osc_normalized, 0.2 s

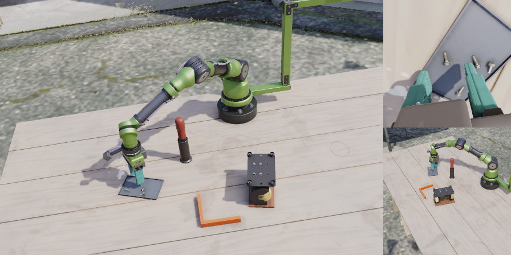R 332 -438 39, 2 -5 -100, 92 39 0, 46. Camera 1516 -245 1210, -77 2 -64, 11 99 -11

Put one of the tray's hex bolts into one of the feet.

[0.002, 0.001, -0.001, 0.000, 0.000, 0.000, 0.02]
